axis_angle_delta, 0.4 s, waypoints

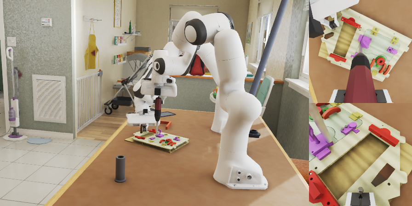R 531 -107 38, -27 74 -61, 94 34 0, 2. L 444 -31 233, 1 -2 -100, -100 0 -1, 34. Camera 208 1623 590, 15 -96 -22, -99 -16 4

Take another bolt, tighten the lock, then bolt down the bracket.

right position: 0.0 0.0 -0.5; rotation: -0.80 -0.02 -0.60 0.2; gripper: 0.0
left position: 0.0 0.1 -0.2; rotation: 0.63 0.76 0.17 0.4; gripper: 0.0
